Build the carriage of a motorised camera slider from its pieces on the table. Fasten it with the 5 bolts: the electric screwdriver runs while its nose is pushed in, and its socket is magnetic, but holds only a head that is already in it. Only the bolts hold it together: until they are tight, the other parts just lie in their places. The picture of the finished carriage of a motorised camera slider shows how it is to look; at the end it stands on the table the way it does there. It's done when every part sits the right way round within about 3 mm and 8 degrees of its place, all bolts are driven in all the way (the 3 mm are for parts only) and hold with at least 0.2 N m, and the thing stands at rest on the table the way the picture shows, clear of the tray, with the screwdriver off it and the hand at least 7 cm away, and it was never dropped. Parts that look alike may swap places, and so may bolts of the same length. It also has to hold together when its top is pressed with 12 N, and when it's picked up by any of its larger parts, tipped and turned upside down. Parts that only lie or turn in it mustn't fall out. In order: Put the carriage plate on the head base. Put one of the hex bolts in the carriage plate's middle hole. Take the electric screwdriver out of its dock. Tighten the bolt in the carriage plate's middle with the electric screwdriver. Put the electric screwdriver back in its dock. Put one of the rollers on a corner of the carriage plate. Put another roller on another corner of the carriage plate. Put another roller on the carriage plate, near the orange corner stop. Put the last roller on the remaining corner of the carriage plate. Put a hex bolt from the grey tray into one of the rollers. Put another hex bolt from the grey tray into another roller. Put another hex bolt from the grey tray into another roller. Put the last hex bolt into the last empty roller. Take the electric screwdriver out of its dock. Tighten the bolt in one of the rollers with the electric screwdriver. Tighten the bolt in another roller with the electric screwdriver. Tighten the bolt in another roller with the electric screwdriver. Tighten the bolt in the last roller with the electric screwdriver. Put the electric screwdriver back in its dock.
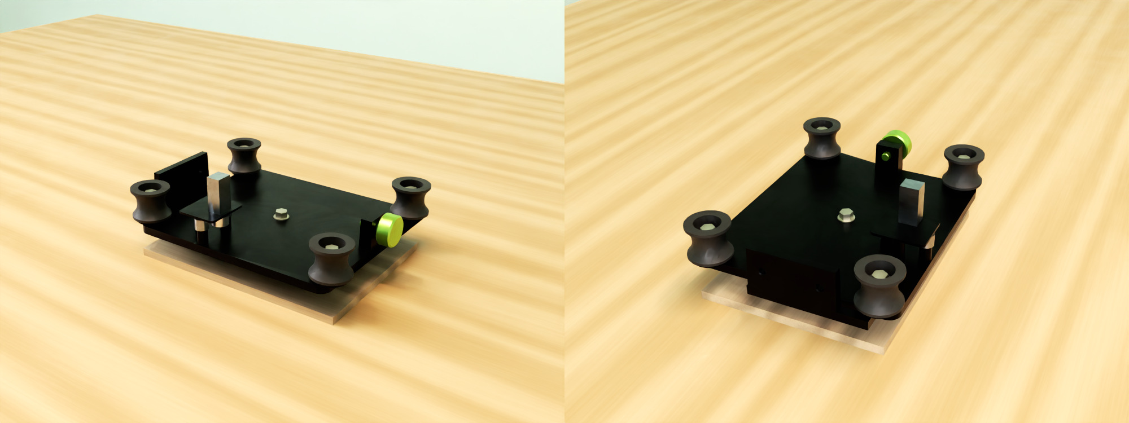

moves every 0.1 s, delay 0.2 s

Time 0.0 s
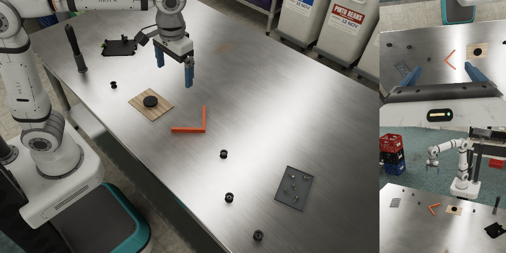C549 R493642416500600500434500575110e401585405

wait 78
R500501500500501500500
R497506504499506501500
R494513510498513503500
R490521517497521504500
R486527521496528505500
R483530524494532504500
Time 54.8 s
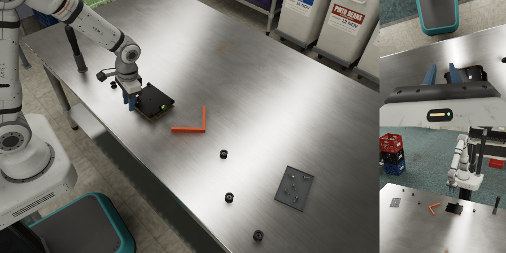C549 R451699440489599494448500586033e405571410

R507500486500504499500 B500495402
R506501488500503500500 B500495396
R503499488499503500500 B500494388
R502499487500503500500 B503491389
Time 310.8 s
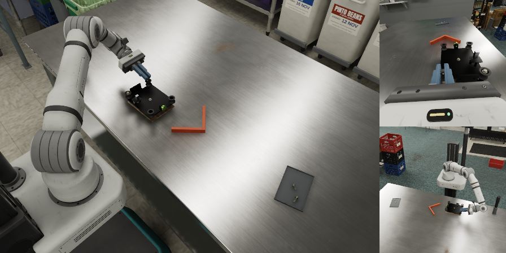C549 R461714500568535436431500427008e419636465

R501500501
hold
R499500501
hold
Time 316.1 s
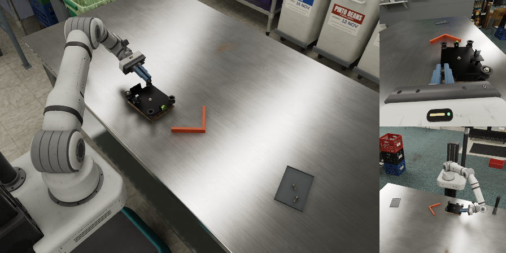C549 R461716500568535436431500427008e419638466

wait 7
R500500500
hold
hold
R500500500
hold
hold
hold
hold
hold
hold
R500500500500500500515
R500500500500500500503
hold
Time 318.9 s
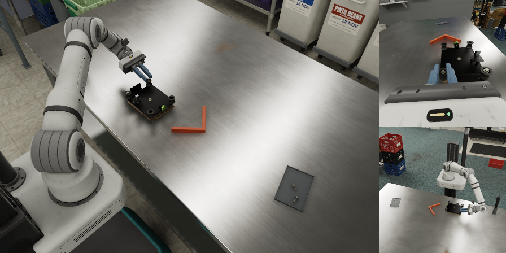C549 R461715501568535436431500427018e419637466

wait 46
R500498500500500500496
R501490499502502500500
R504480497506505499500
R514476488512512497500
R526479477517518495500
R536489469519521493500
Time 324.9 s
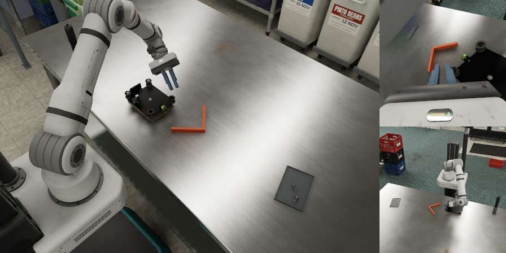C549 R493707470534561429411544495014e449609446

R540504462513523490500
R540504463513524490500
R540503463512524490500
R541503464512524490500
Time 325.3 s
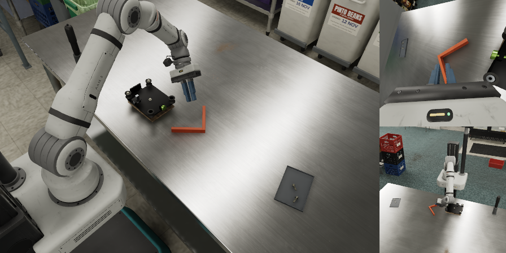C549 R510709455520571433423554534014e462604435

R540505465511525489500
R539504465511525489500
R539504464511525489500
R540503464510526489500
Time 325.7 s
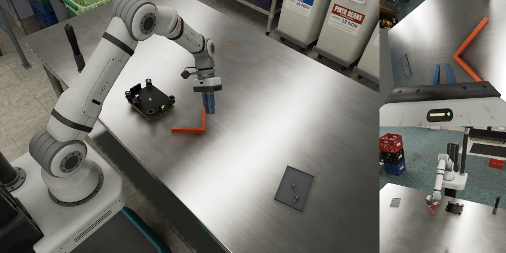C549 R525711441509579439446555564014e471603426

R541503463509527489500
R540503463509527489500
R539502462509527488500
R540502463509527488500
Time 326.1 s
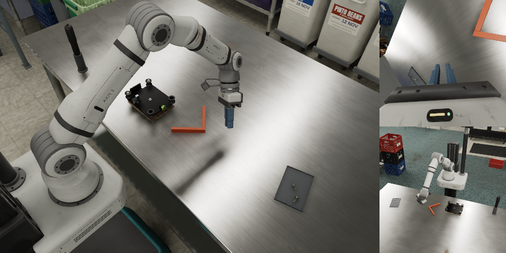C549 R541713426501586449484550585014e482603414

R542503463509528489500
R542503463508529489500
R541503463508529489500
R539503463507529489500
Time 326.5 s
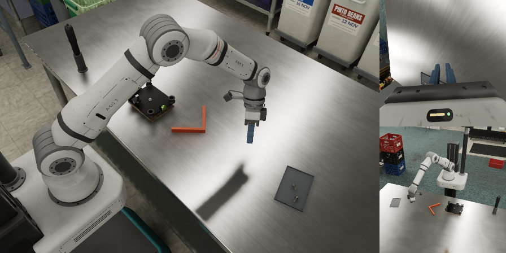C549 R560714408497593463532536588014e493606399

R540503462507529489500
R541504462507529489500
R541506463507530489500
R533514471507529489500
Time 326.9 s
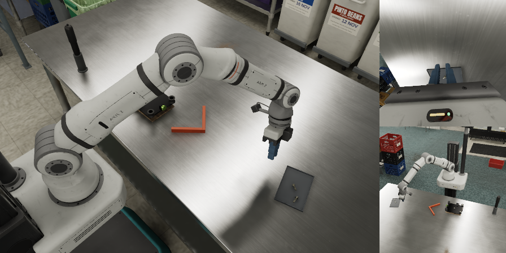C549 R575715394498596472567522571014e499611390

R522521481506527490500
R510523491504519493500
R503520497502510496500
R500512500501504498500
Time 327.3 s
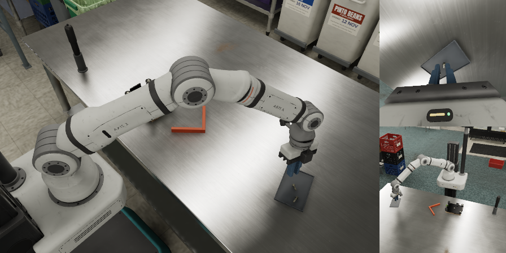C549 R589722381503598482594503534014e506620380

hold
hold
hold
hold
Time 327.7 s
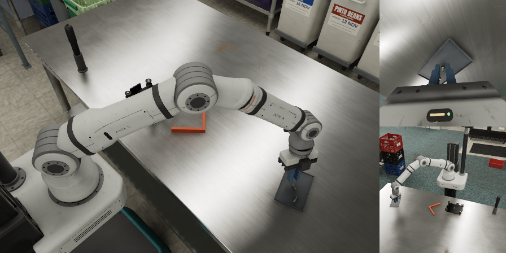C549 R589726381505598483596500529014e507621380

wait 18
R500501500
R499503499
R499504499500501500500
R500504499
R501504499500501500500
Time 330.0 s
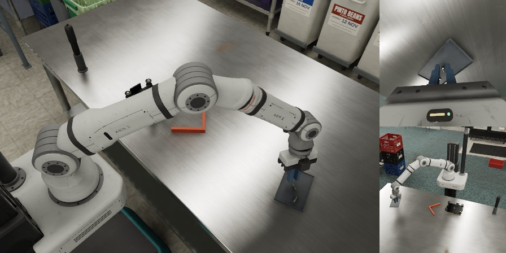C549 R589727380505598483596500529014e507622380

R500505499
R500505500
R500505500
R500504500
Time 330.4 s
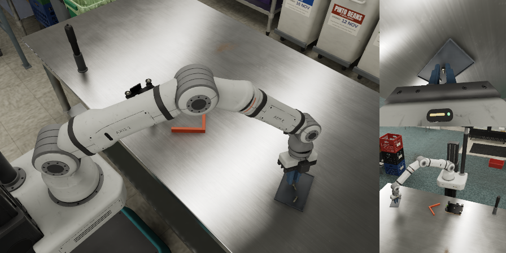C549 R589729380505598483596500528014e507623380

R500503499
R500502500
R500502500
hold
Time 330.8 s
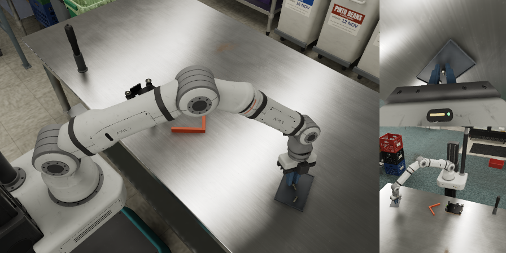C549 R589731380505598483596500528014e508624380

hold
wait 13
R500500500500500500486
hold
hold
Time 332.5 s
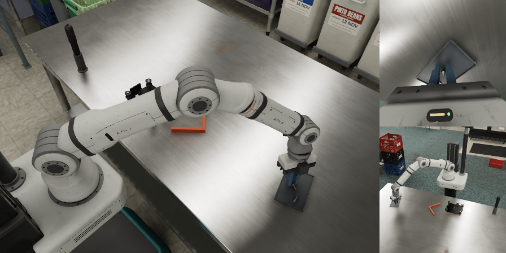C549 R589731380505598483596500528014e508624380

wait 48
R500499500
R499490500501500501500
R498479501502499502500
R489470507504495507500
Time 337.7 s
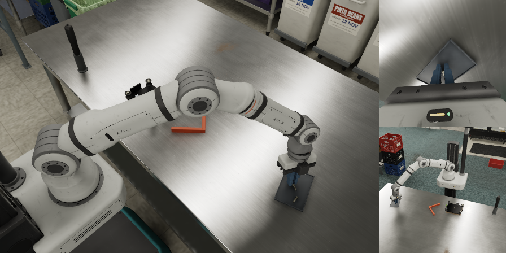C549 R589731380505598483596500528008e508624380

R476469514506492512500
R465476520508491514500
R457487524508491514500
R453493527508492514500
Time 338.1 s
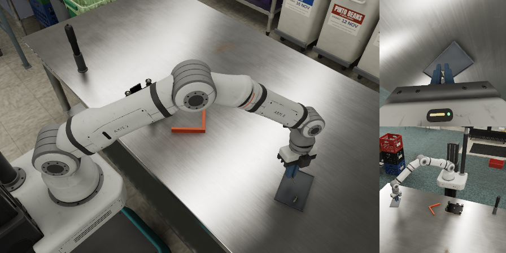C549 R585720383497599489594507534008e505618380

R452493528508492514500
R453492527509492513500
R453493527510492513500
R453494527510493513500
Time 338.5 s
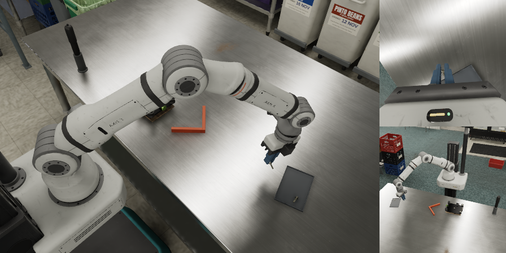C549 R564715396477597500585520548008e499608383

R452493528510493513500
R451494529510493512500
R450494528510494512500
R451494527510494511500
